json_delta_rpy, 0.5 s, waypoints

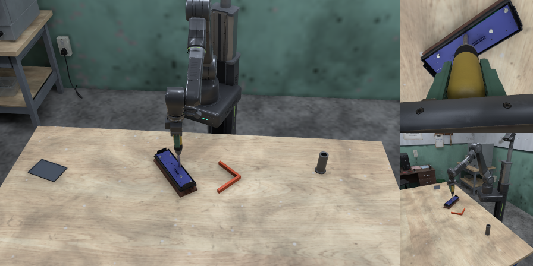R 523 108 197, 0 -2 -100, 87 49 -1, 36. Base. Camera 1659 827 1344, -68 -37 -64, -46 89 -2

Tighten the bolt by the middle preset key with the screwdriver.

{"arm": {"position": {"x": -0.4, "y": 0.0, "z": -3.7}, "rotation": {"roll": -0.1, "pitch": 0.0, "yaw": 0.0}, "grip": 0.00}}
